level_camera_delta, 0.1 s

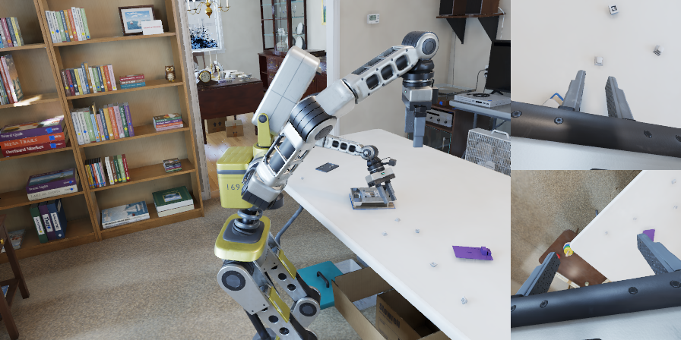R 363 303 923, 1 100 0, 19 0 98, 110. L 494 745 1448, 29 82 -49, -88 4 -47, 30. Base. Camera 1580, -3 37 93, 100 8 0

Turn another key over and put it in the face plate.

R500500500 L513511468493485498500 B500500500
